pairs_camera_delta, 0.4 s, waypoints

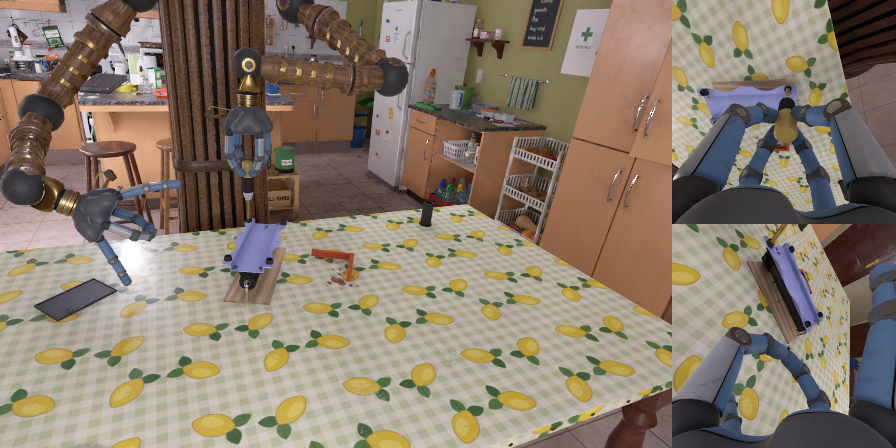R -446 25 1025, 79 37 48, 38 31 -87, 0, tips 0 -8 162, 135 0 166, 0 8 162, -140 0 163. L -249 -154 1186, -7 92 38, -65 -33 69, 24, tips 0 27 177, 21 -2 177, 0 -16 177, -20 -1 178. Base. Camera 1394, 6 -91 -42

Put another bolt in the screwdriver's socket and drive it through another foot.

R: position x=+0 y=+0 z=+0 rotation rx=+0.1 ry=+0.3 rz=-0.2 thumb thumb_x=+0 thumb_y=+0 thumb_z=-1 index index_x=+1 index_y=+0 index_z=+0 middle middle_x=+0 middle_y=-1 middle_z=-1 ring ring_x=+0 ring_y=+0 ring_z=+0 | L: position x=+1 y=-3 z=-1 rotation rx=+0.0 ry=+0.1 rz=-0.1 grip=-15 thumb thumb_x=-3 thumb_y=-35 thumb_z=-24 index index_x=-37 index_y=+14 index_z=-27 middle middle_x=+2 middle_y=+23 middle_z=-15 ring ring_x=+37 ring_y=+9 ring_z=-27 | base forward=+0 left=+0 turn_left=+0.0
